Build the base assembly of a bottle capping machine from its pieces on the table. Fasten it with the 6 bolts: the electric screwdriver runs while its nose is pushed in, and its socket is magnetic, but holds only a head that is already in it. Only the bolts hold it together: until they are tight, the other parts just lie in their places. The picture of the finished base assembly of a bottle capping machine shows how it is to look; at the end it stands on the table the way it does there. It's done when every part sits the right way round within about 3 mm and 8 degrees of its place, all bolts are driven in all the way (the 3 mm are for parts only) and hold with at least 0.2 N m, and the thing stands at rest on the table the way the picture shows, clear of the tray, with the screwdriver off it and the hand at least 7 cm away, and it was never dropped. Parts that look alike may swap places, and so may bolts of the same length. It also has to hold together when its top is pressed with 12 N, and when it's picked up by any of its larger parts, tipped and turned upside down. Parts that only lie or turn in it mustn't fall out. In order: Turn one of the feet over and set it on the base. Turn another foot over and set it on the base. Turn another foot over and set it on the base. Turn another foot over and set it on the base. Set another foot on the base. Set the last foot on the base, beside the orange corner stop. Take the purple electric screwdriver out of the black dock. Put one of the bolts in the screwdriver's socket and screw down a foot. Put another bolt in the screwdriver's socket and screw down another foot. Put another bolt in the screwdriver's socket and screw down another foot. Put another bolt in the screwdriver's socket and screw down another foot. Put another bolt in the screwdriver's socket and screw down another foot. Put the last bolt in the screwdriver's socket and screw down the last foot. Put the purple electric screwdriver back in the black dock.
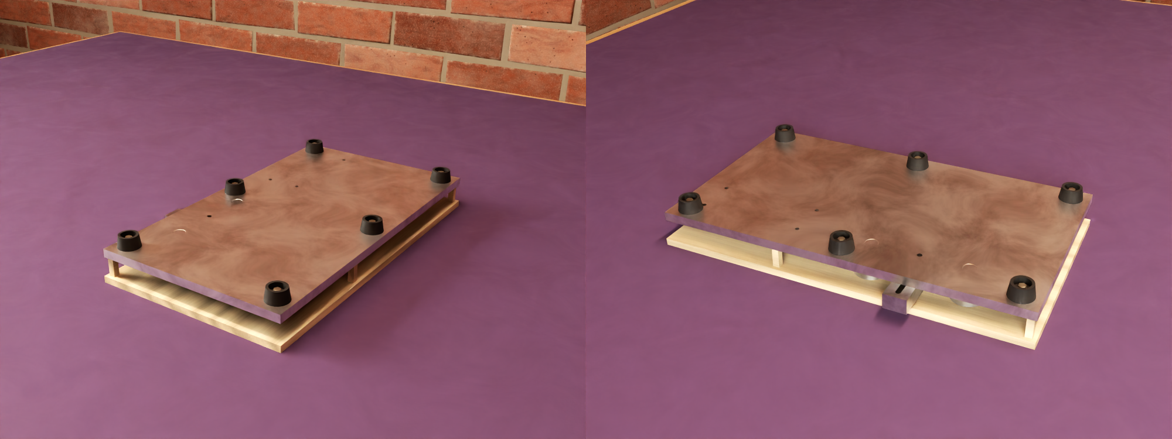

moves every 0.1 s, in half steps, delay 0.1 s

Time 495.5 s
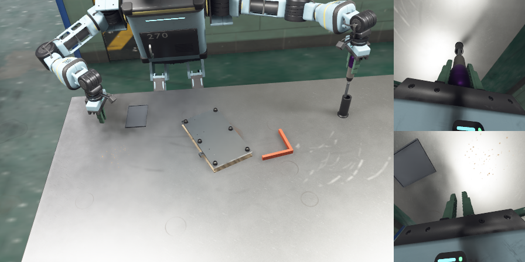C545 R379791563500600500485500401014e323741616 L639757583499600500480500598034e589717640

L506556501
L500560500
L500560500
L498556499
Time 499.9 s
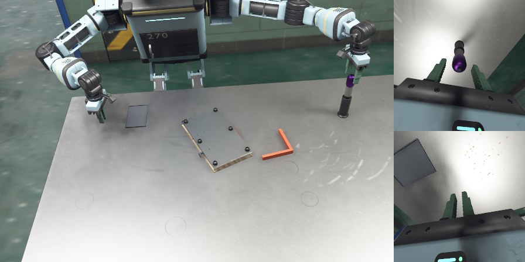C545 R379791563500600500485500401014e323741616 L641766584500600499480501598060e590721641

L500454500
L500472500
hold
L500498500
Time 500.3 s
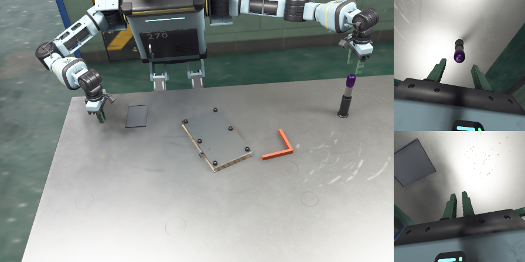C545 R379791563500600500485500401014e323741616 L641755584500600500480500598060e588716638

hold
hold
hold
hold
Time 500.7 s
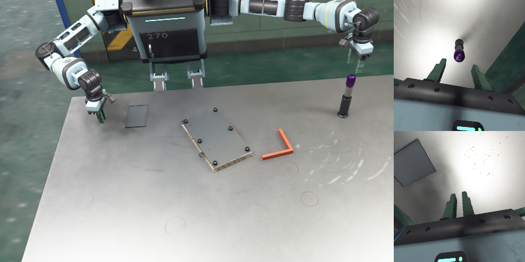C545 R379791563500600500485500401014e323741616 L641755584500600500480500598060e588716638

hold
hold
hold
hold
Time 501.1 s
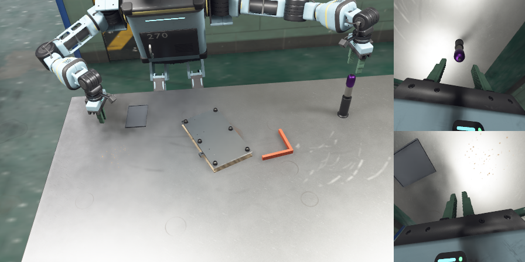C545 R379791563500600500485500401014e323741616 L641755584500600500480500598060e588716638

done
